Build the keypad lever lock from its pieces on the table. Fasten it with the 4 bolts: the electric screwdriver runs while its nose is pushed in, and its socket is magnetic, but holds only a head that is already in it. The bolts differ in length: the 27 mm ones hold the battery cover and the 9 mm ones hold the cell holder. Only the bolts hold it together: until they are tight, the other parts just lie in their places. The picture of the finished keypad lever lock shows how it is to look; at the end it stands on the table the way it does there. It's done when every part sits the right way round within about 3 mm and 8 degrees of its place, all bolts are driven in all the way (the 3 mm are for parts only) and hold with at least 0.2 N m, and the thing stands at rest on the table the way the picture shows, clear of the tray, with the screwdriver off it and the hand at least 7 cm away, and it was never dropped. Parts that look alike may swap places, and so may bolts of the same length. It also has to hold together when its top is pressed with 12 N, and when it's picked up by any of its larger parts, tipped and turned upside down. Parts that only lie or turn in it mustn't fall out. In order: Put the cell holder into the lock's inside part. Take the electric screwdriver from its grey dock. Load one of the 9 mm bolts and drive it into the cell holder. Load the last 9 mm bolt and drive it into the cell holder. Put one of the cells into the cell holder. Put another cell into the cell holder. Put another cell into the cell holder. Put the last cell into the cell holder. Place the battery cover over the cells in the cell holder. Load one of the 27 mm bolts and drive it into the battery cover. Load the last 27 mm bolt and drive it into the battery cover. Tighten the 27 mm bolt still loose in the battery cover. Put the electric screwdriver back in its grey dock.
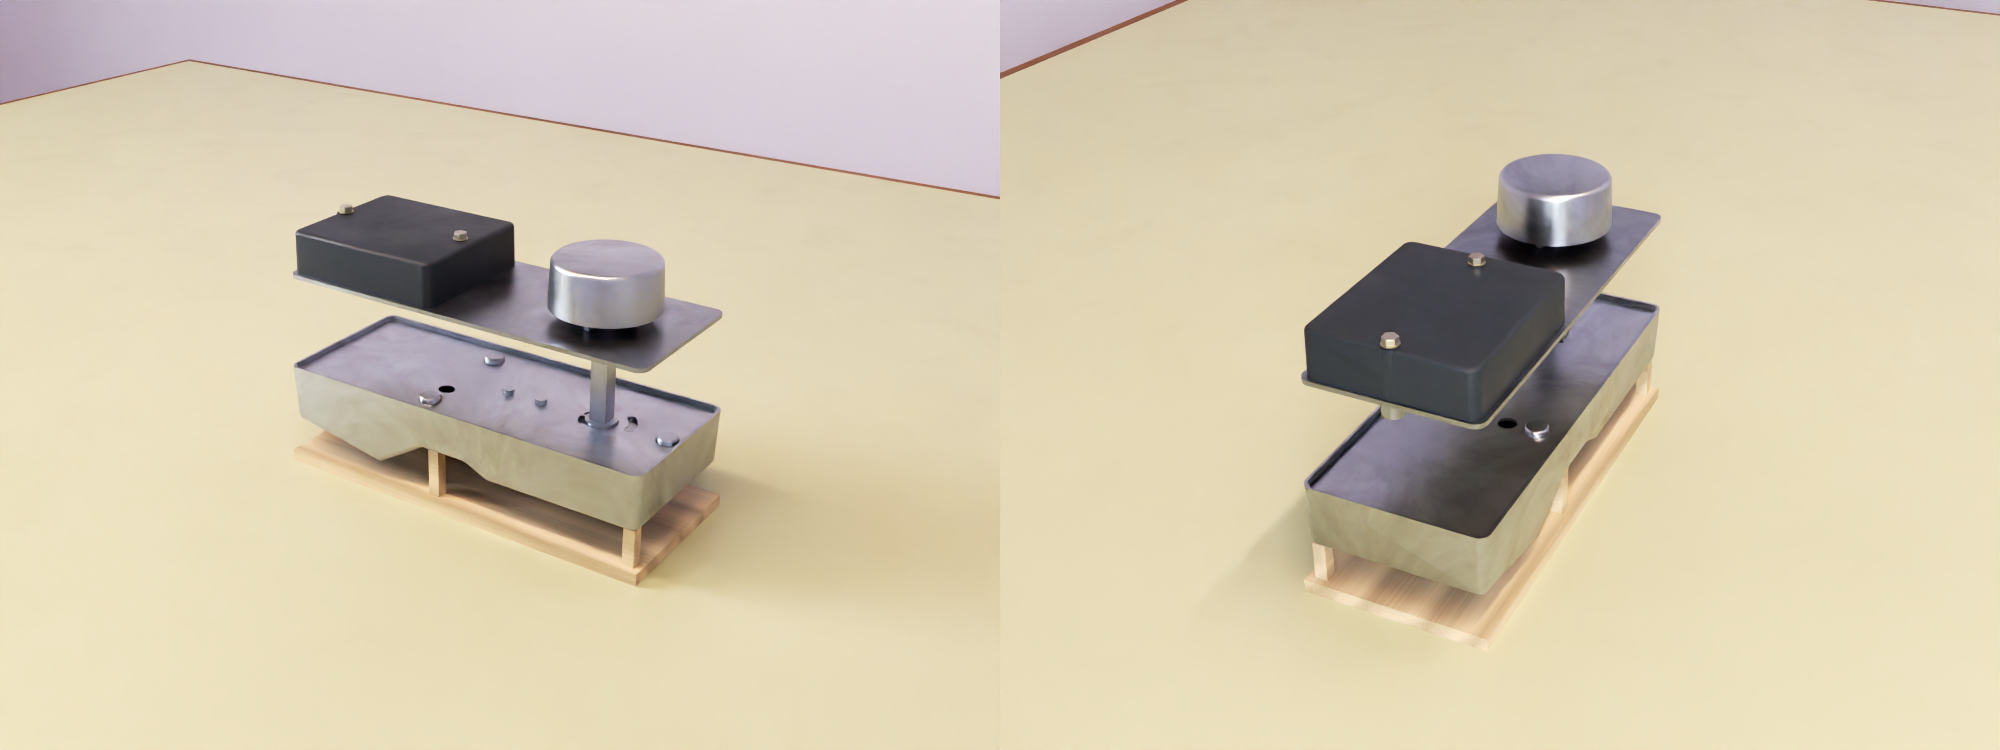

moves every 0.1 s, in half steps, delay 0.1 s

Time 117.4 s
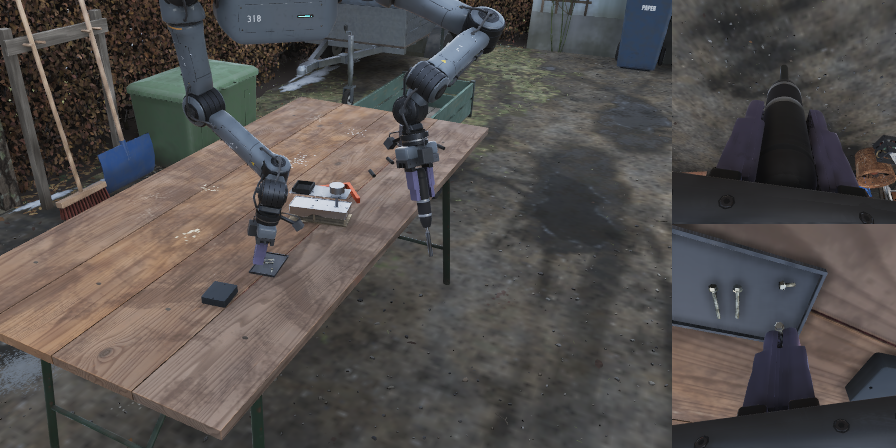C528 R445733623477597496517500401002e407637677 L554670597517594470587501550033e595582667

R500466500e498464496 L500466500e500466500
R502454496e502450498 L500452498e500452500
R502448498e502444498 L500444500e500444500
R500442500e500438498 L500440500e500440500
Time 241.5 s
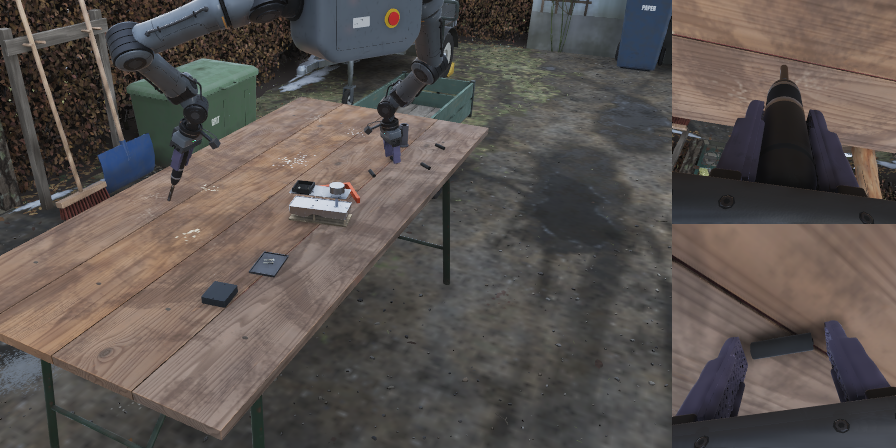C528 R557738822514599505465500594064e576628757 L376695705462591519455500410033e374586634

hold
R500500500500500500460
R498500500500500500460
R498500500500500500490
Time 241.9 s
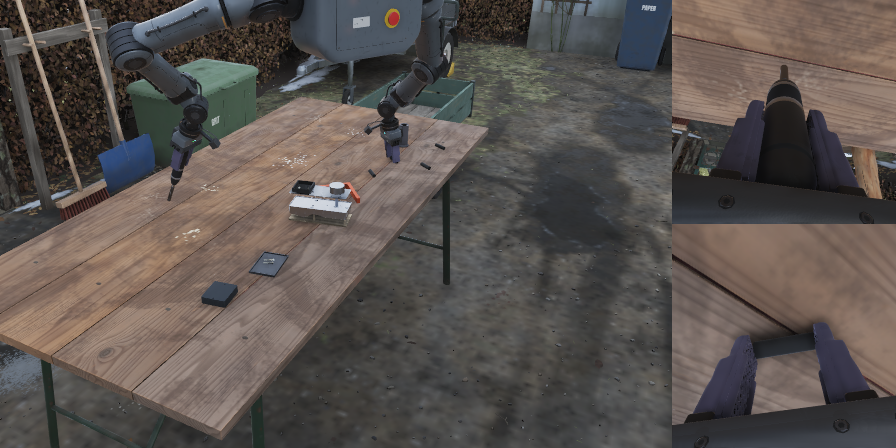C528 R557738822514599505465500594048e576628757 L376695705462591519455500410033e374586634

R498500500500500500490
R500500500500500500490
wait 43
R500498500
R498486500
R496472500e520496496
R487456509500502500500
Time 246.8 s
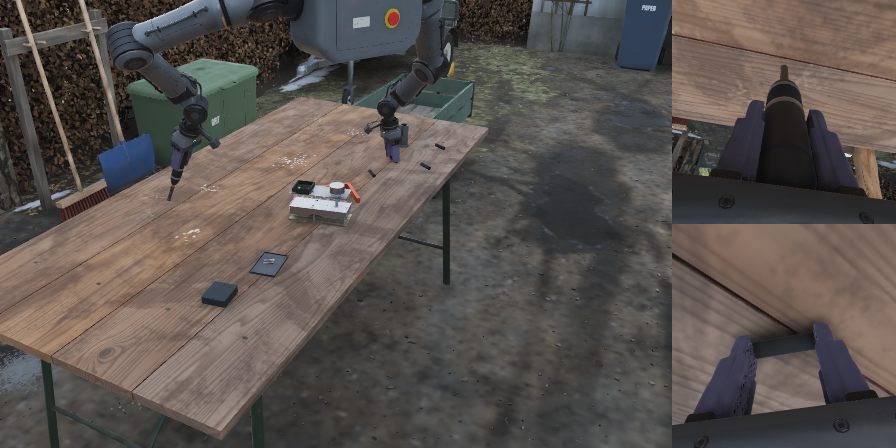C528 R557737822514599505465500594048e577628756 L376695705462591519455500410033e374586634

R471444519498504502500
R450444530498506502500
R435448538498506504500
R427450542499508506500
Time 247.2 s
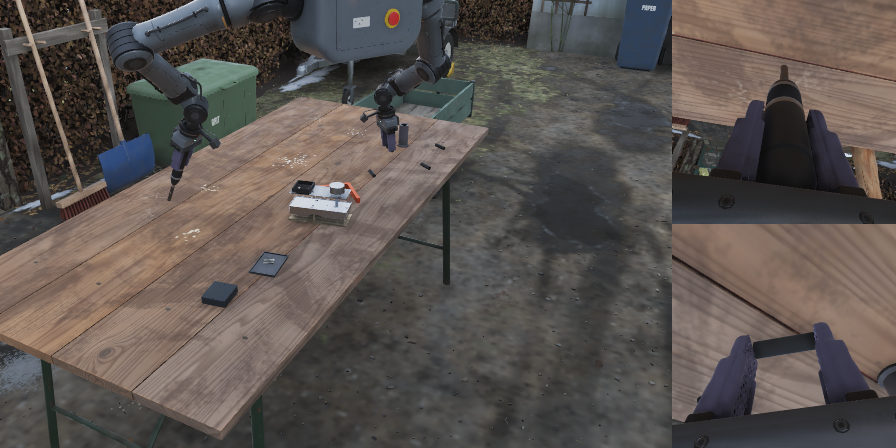C528 R549725827513599504468500595048e574627759 L376695705462591519455500410033e374586634

R431450540499508506500
R433448538497508508500
R433448536497508510500e453478536
R442454531497506510500
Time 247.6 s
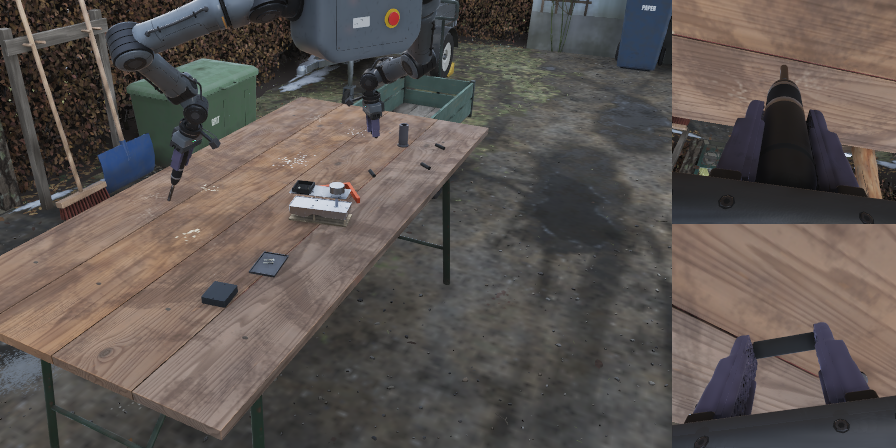C528 R536715834508600502473500596048e566625764 L376695705462591519455500410033e374586634

R456464526497504510500
R471476517499504508500
R481484510498502504500
R490492505
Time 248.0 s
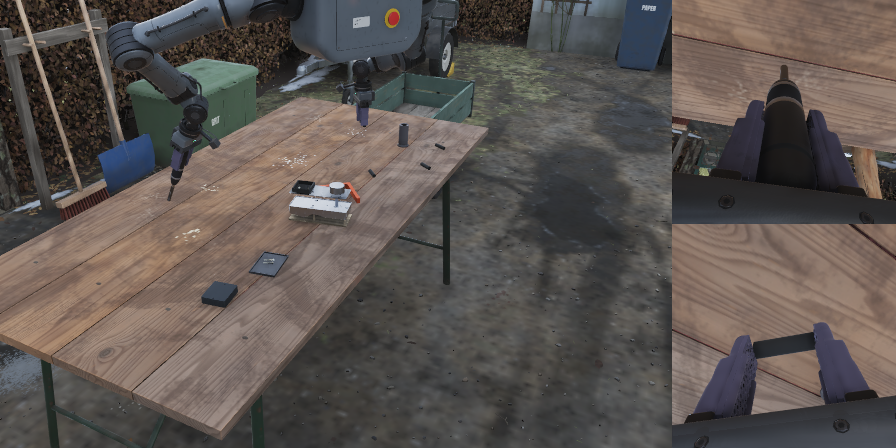C528 R525706840501600500477500597048e559621770 L376695705462591519455500410033e374586634

hold
hold
hold
hold
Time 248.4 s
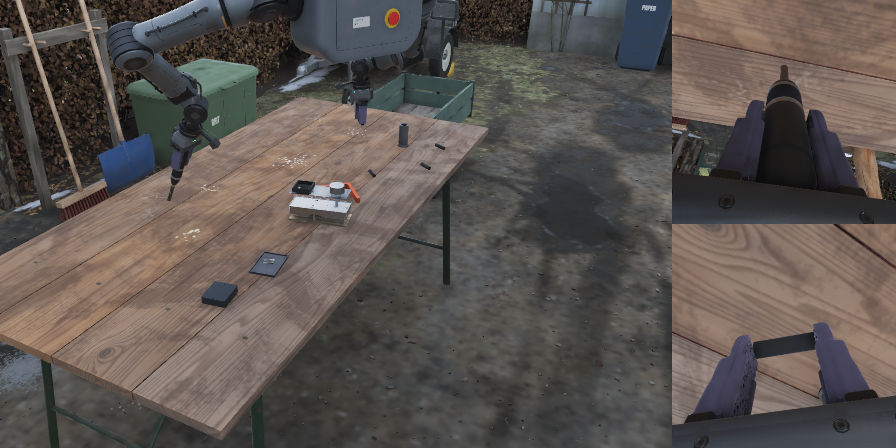C528 R525705841500600500477500597048e558621770 L376695705462591519455500410033e374586634

B499500501
B495500506
B488500514
B480501524
B472501533
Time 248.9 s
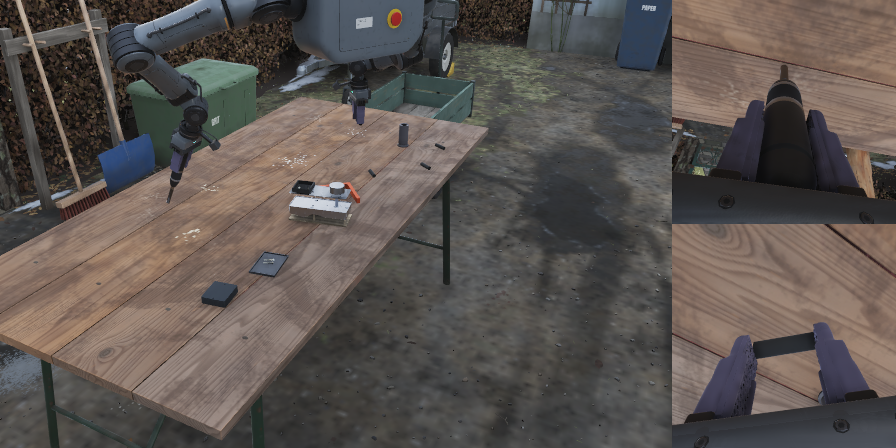C528 R522705838500600500474500597048e558621769 L377695699462591518458500409033e376586630

B465500541
B459499549
B453499556
B448499562
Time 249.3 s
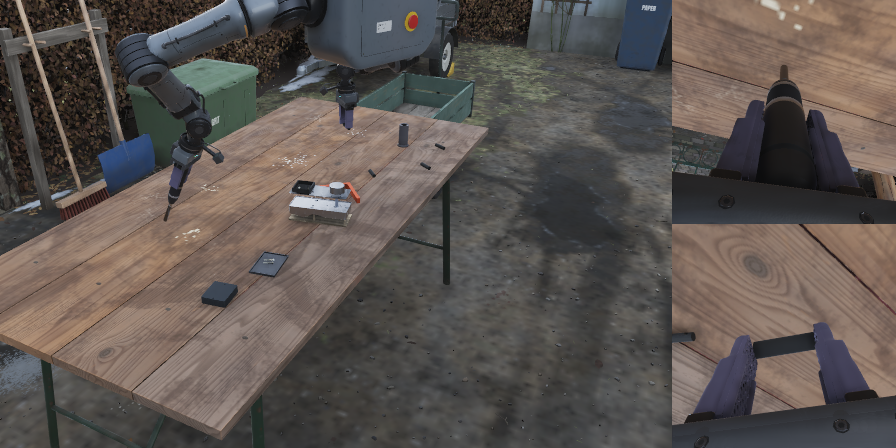C528 R508705825500600500462500592048e553621762 L384695667460591512471500404033e391586601

B444499567
B440499572
B437498576
B434498579
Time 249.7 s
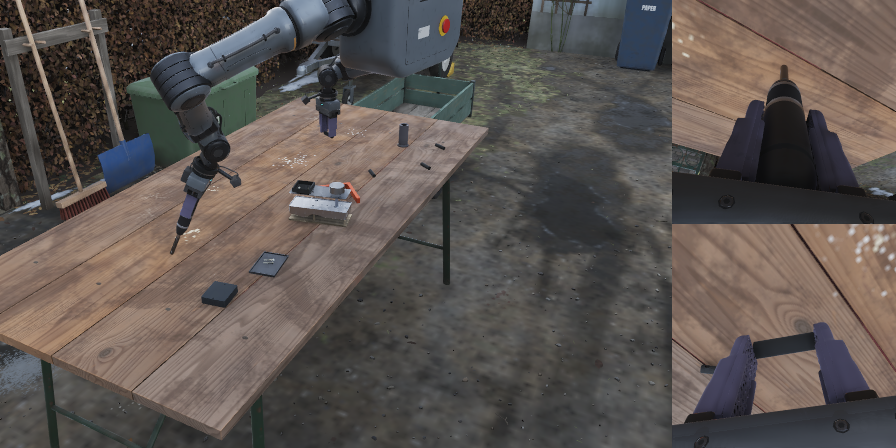C528 R491705800501600500443500582048e549620749 L402695620458591504491500400033e422586559

B433498580
B433498581
B434497580
B435497578
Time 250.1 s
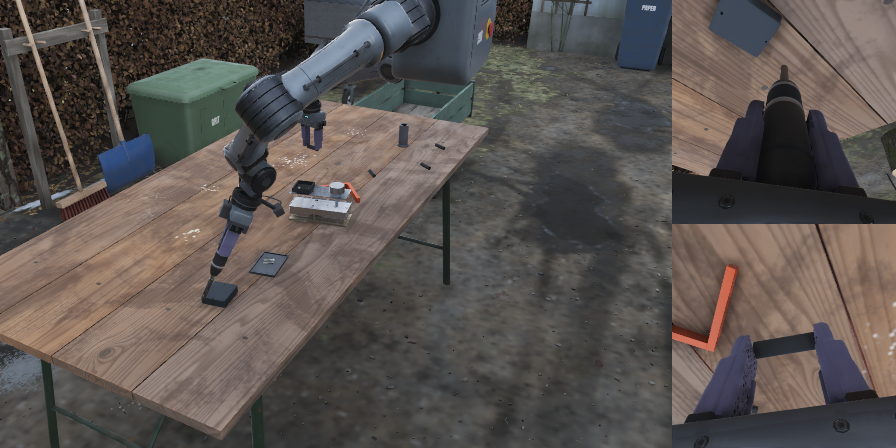C528 R478706768501600500425501566048e546620733 L436695571459591493516500401033e469586517

R500500502 B437498575
R500500502500500502500 B440499571
B444499567
B449499562
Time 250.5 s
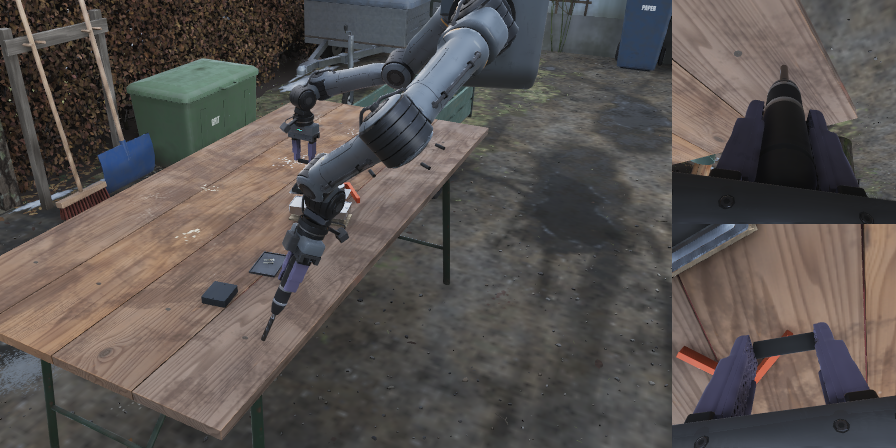C528 R474706737500600500412500547048e548621717 L477695536461591484538500407033e523586490

B454499555
R496498500 B460500548
B467500540
B474500532
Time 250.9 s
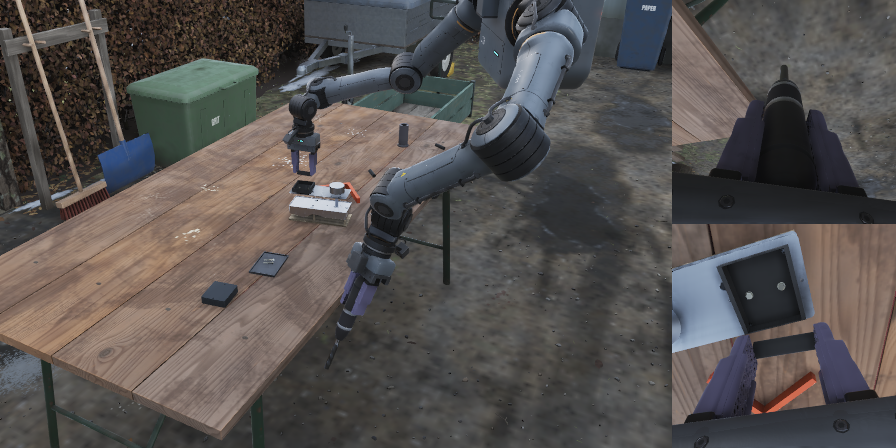C528 R475706714500600500405500532048e552621706 L511695516464591478552500415033e566586478

B481500523
B489501514
hold
hold
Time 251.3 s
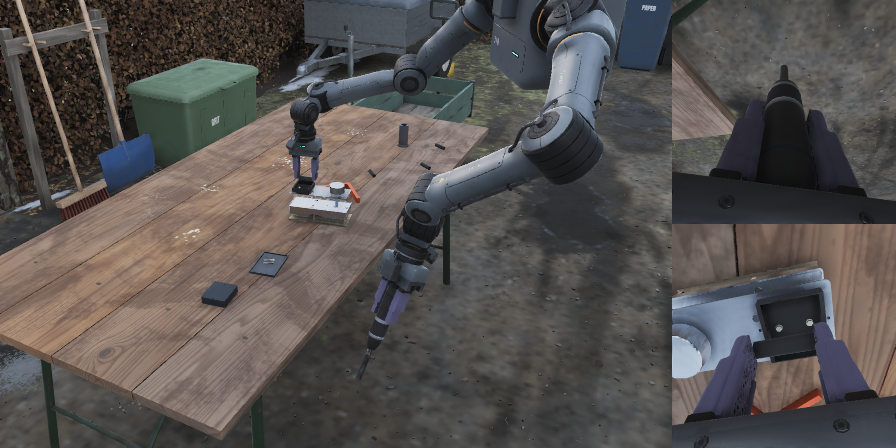C528 R476706705500600500403500526048e554621702 L524695510466591476557500418033e585586475

hold
hold
hold
hold
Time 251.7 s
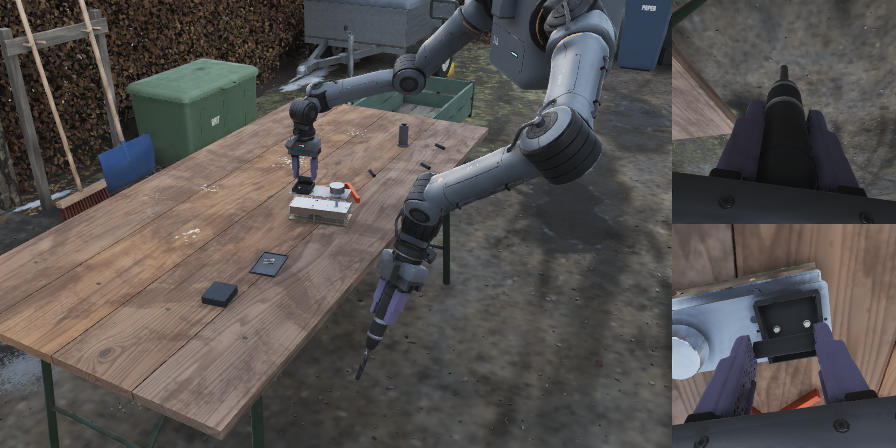C528 R476706706500600500404500526048e554621702 L523695511466591476557500418033e585586475

hold
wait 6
R496502498
R492504499500498500500
R488504497
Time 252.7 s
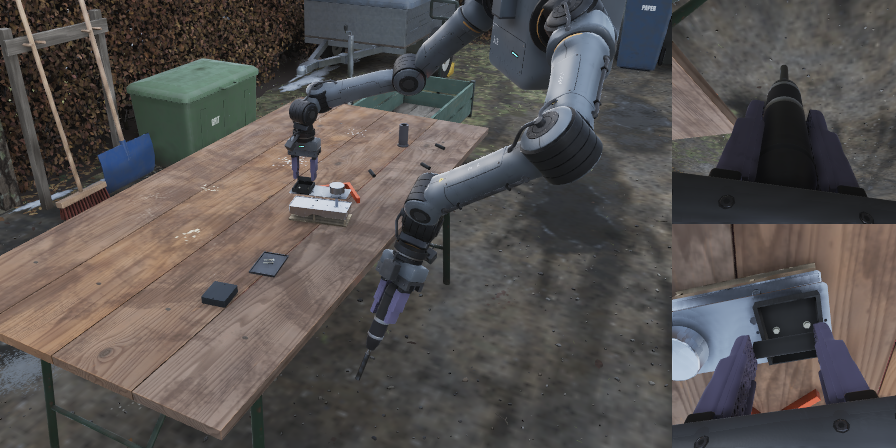C528 R475706706500600500404500526048e554621702 L524695511466591476557500418033e585586475

R490504497500498500500
R494504497
hold
hold
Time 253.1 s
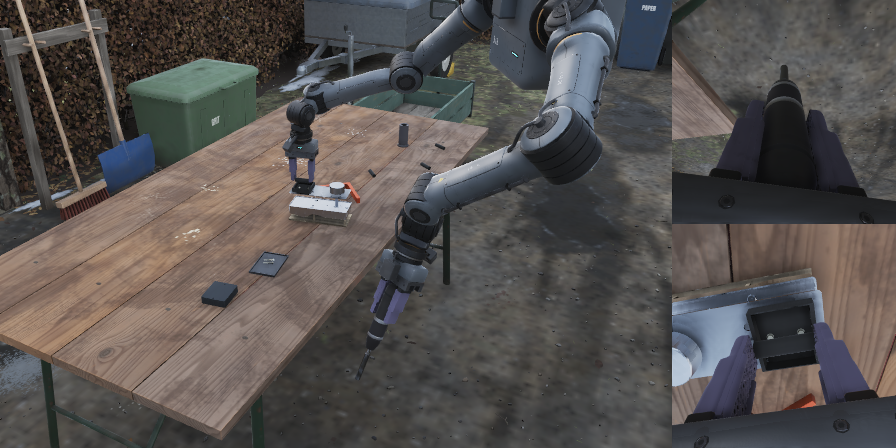C528 R473707705500600500403500525048e551619701 L524695511466591476557500418033e585586475

R498500500
hold
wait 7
R500502500502500504500
R500506500505500512500
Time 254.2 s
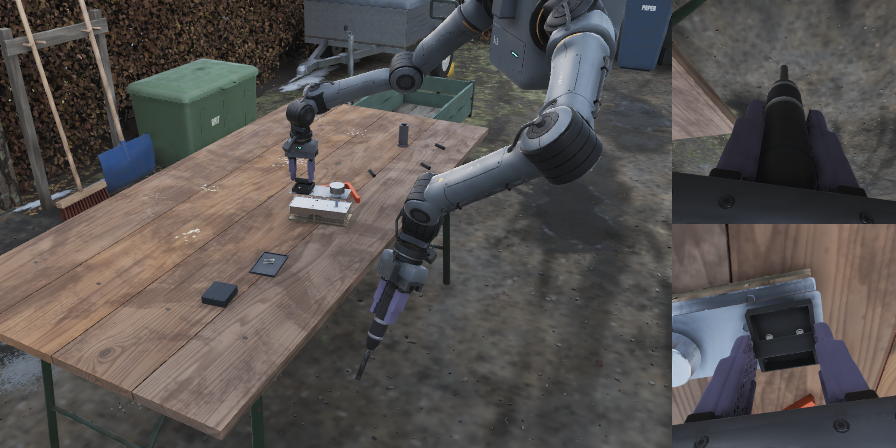C528 R473707705500600500403500525048e551619701 L524695511466591476557500418033e585586475

R500510498505500516500
R502512496503500516500
R500510496501500514500
R500508498
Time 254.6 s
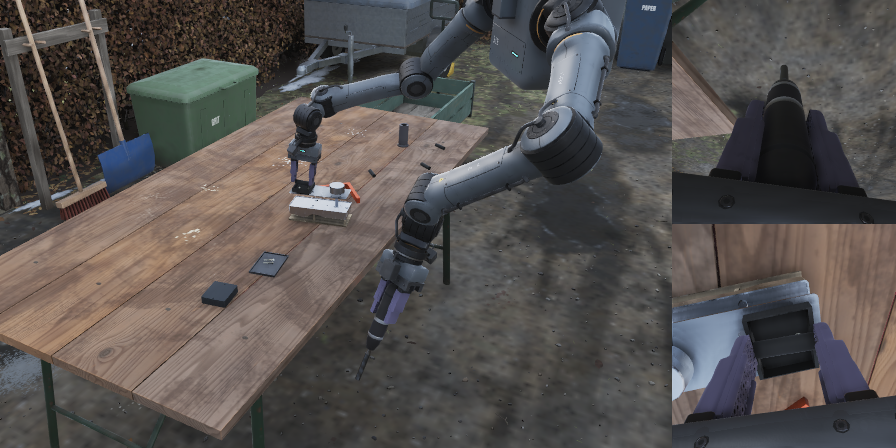C528 R473709705489599503404488525048e558624703 L524695511466591476557500418033e585586475

R500506498
R500504500
R502504498
R504502498
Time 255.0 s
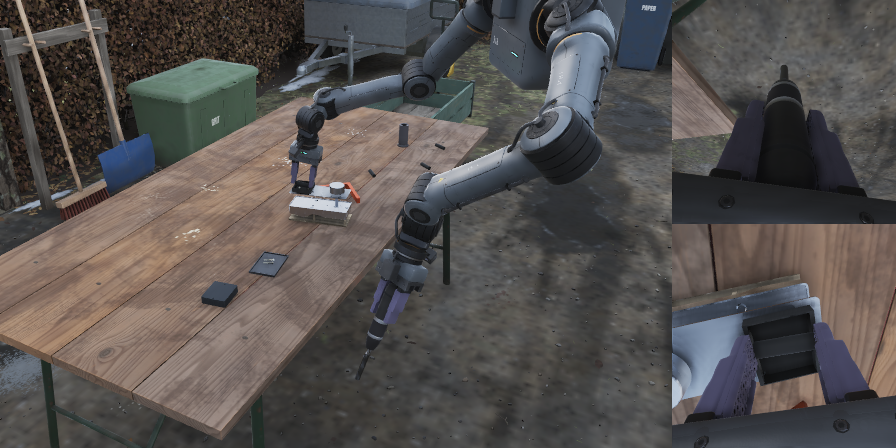C528 R474710704487599503404487525048e561625703 L524695511466591476557500418033e585586475

R504502498
R502502500500500496500
R500506500499500494500
R500506500499500492500
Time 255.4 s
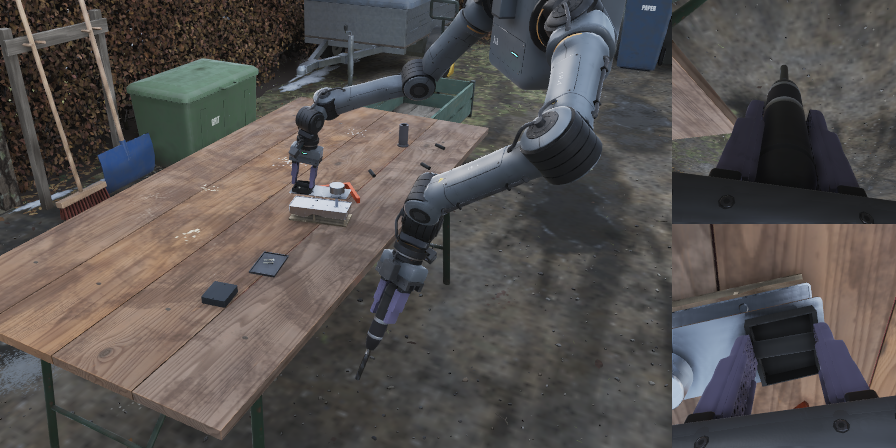C528 R474711704489599503404488525048e560625703 L524695511466591476557500418033e585586475

R500506500497500490500
R500506500497500488500
R500506500497500488500
R500504500497498492500
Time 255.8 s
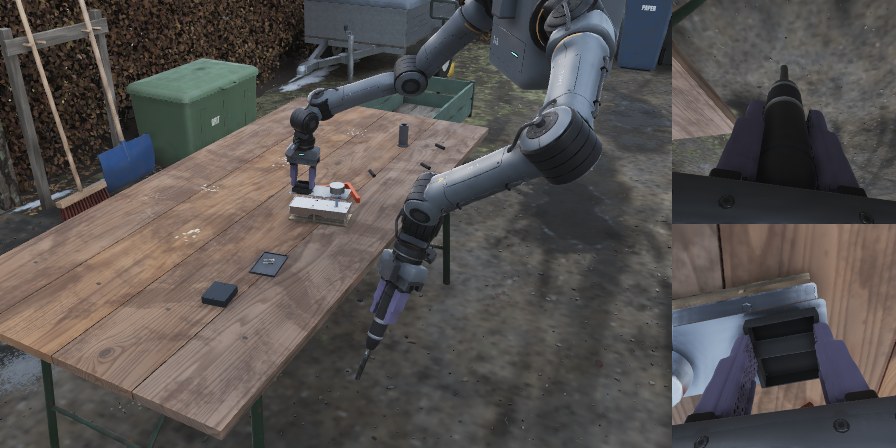C528 R474712704496600502403496525048e554622701 L523695511465591476557500418033e585586475

R500504500499500494500
R500504502500500496500
hold
hold
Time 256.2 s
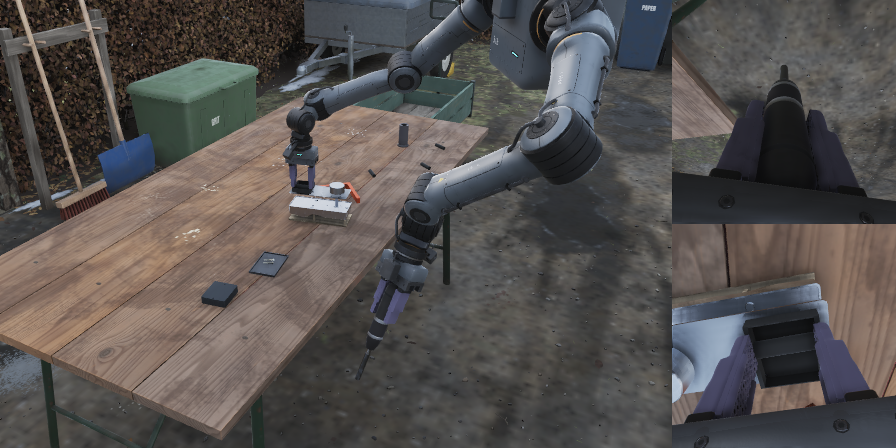C528 R474712704500600500403500524048e550618699 L524695511466591476557500418033e585586475

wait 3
R500504500500502500514
R500504500500502500507
hold
hold
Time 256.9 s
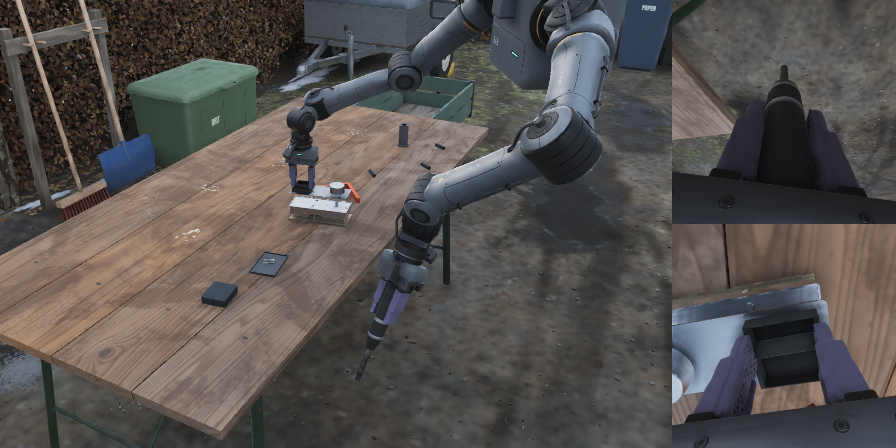C528 R474712704500600500403500525054e550618699 L524695511466591476557500418033e585586475

R498504502
hold
hold
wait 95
R500498500 L500494500
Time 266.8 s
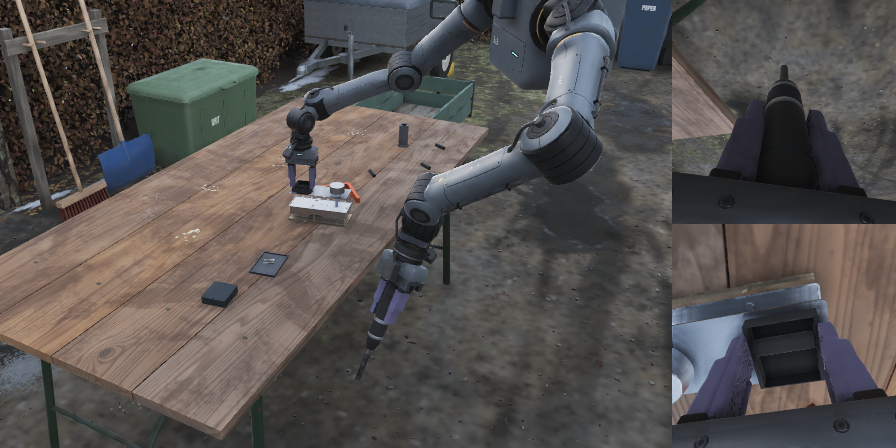C528 R473712705500600500403500525055e550618699 L524695511466591476557500418033e585586475

R500484500 L500482496498500502500
R502470500504496500504 L499468492498500504500
R508464497514486497500 L499454488498500504500
R518466494526474496506 L499440488496500504500
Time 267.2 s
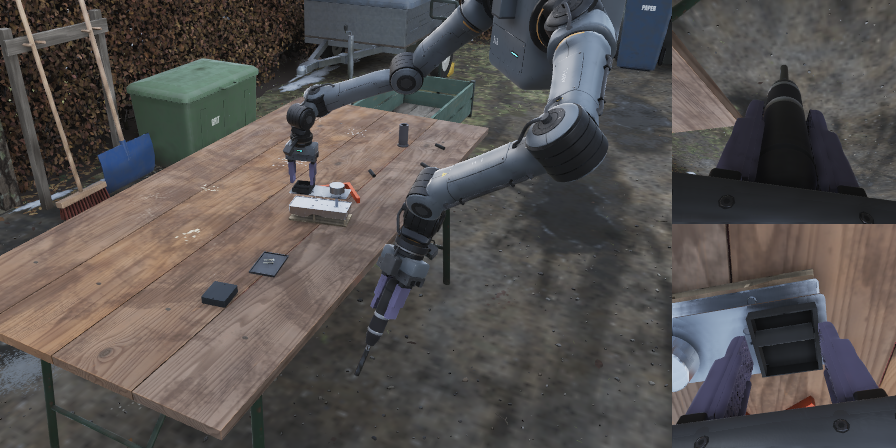C528 R474708705500600503403500523055e551619700 L524690510464590475557501418033e587584474

R529478489532460499500e537522515 L497428492
R539490487534450501504 L498426500
R543494482532446499500 L501438510502500498500
R544494478526444500503 L501452512504500496500
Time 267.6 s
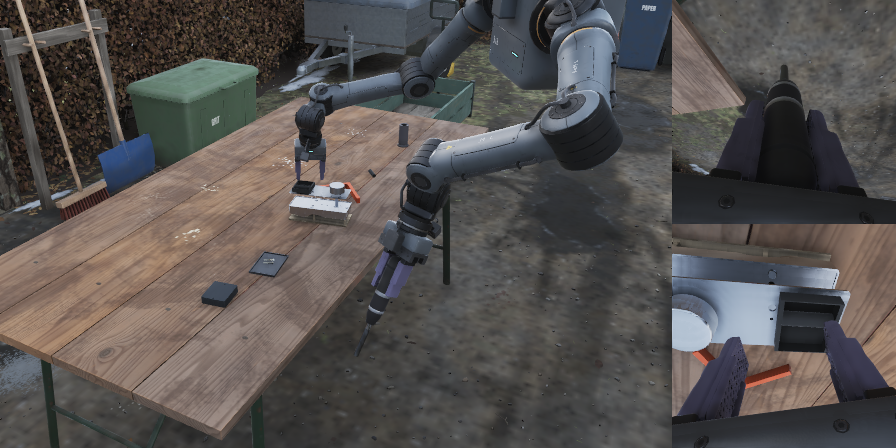C528 R481704702496596526400498490063e559624703 L523675509463589474557500418033e590578471

R550494472510442497500 L501468510502500496500
R557498465491442493500e545504538 L501482506
R561504463475448484500 L500492504
R559506465468456479500 L498496502500500500500
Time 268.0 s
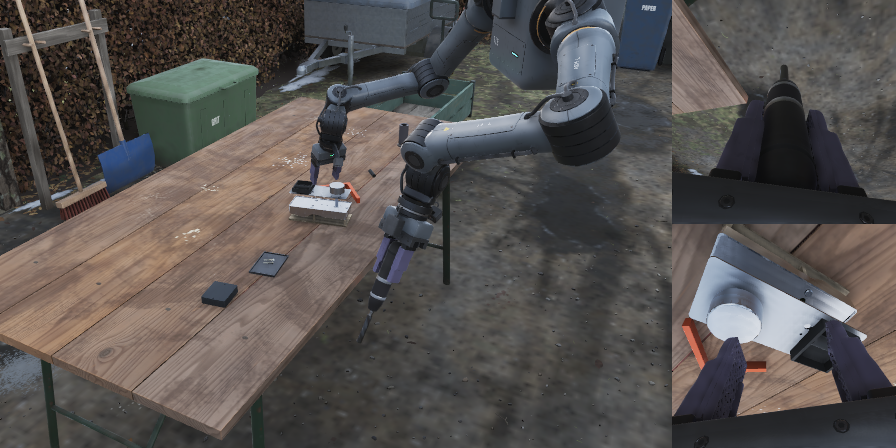C528 R493703695487596525414501449066e570626711 L524670511465590476557500418033e589577471

R547506468470464478500
R536504477476472480500
R523502484483482485500e488490505
R513500489489490491500
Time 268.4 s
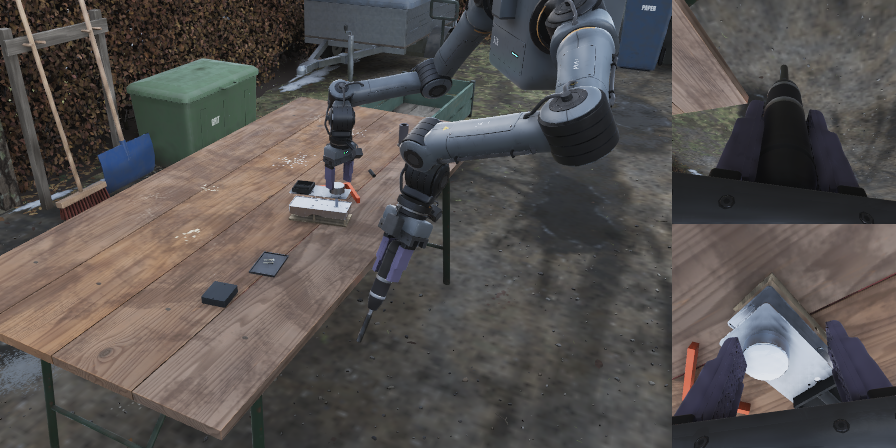C528 R503704689498600503431501428066e572626714 L524670511465591476557500418033e589577471

R508500495
hold
hold
hold
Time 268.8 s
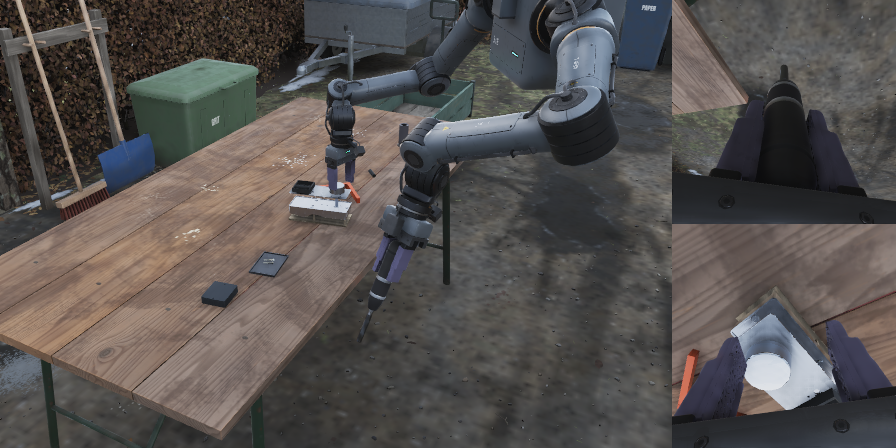C528 R504704688500600501432501427066e572626714 L524670511465591476557500418033e589577471

hold
B501500499
B505500493
B511500483
B518500473
B525500464
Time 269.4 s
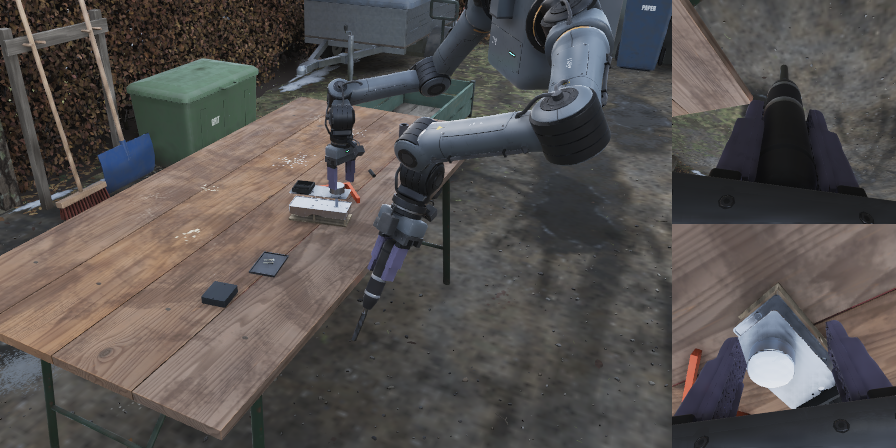C528 R504704692500600501430501429066e572626715 L517670514464591477554500416033e578577472

B531500456
B537500448
B542500441
B546499435
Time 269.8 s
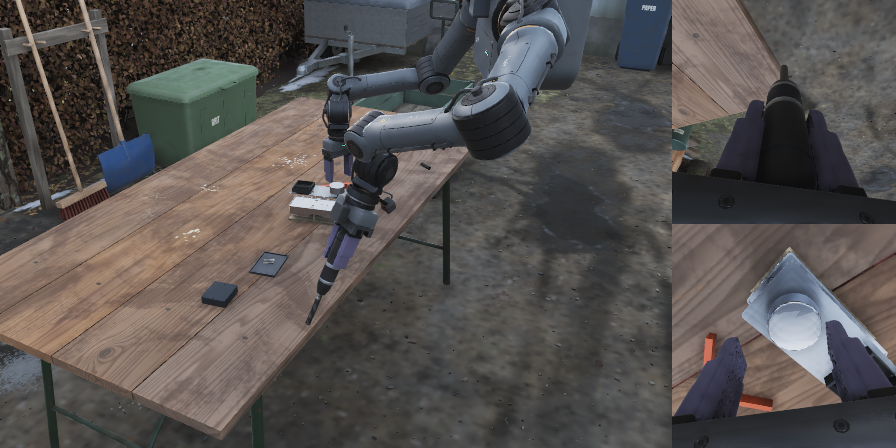C528 R502704704500600500422501438066e573626719 L494670526462591481544500410033e552577477

B549498429
B551498425
B553498422
B555498420
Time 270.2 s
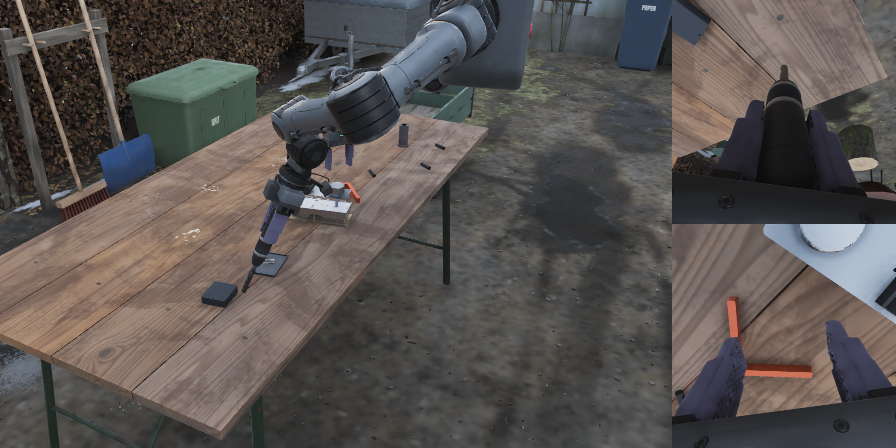C528 R503704727500600500410501456066e575626726 L457670554459591490524500403033e503577494

B555498420
R500500502 B555498421
B554498423
B551498426
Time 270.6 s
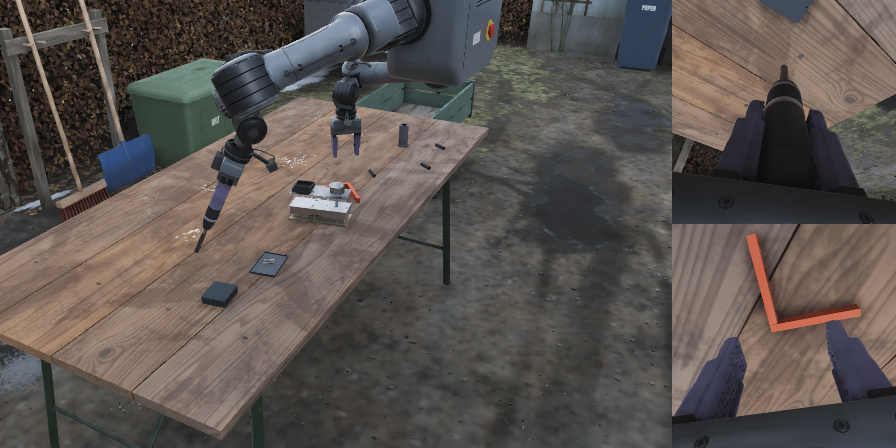C528 R510704752500600500402500479066e580625733 L423670595458591500500500400033e453577525

B548498430
B545499435
B541499442
B535500449
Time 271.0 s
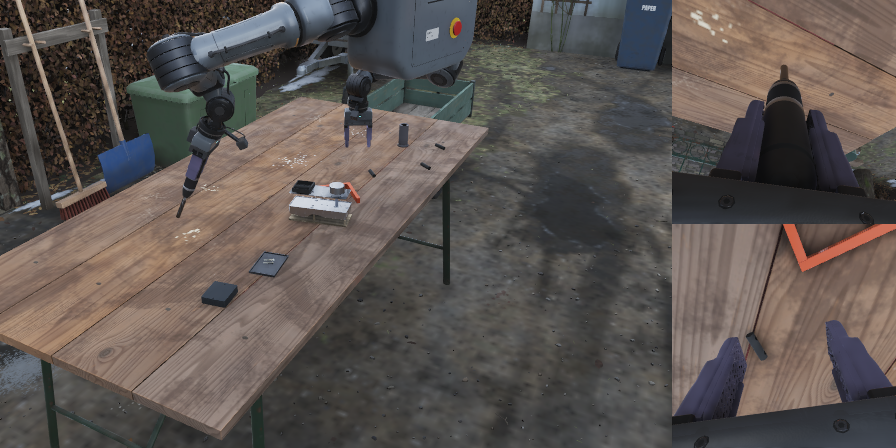C528 R521704772501600500400501501066e585625739 L403670638459591509478500402033e417577563

L502498498 B529500457
B524500465
B518500475
B511500485
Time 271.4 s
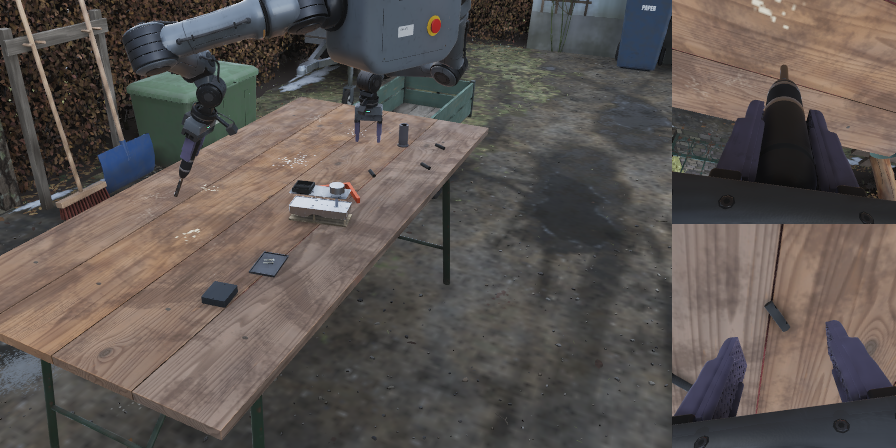C528 R531704784501600500401501515066e590625742 L394670668460591515464500407033e397577594

B504500494
hold
hold
hold
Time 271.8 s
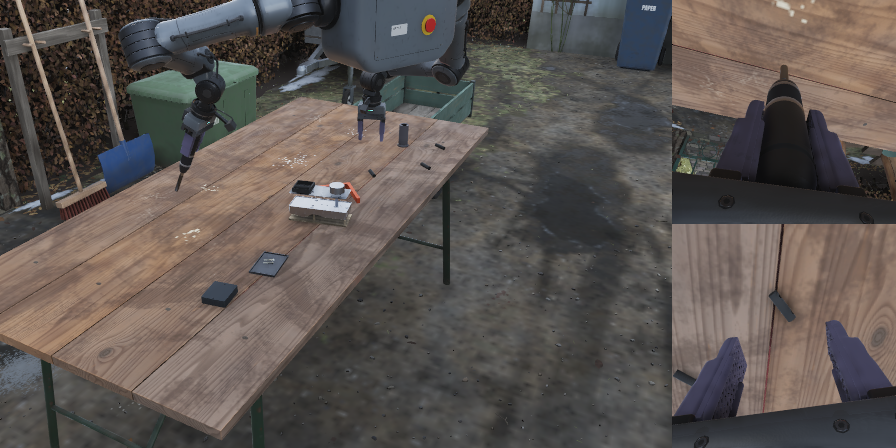C528 R532704785501600500402501517066e590625742 L394670672461591516462500407033e396577596

hold
hold
hold
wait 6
R500502500502500500500
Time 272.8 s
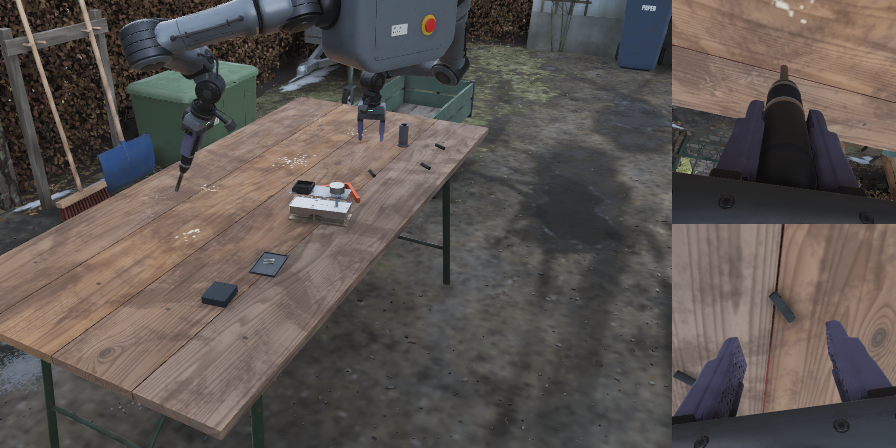C528 R532704785501600500401501517066e590625742 L394670672461591516462500407033e396577596

R500514500506500499500
R502528500512500497500
R502546500518500496500
R500560500518500498500
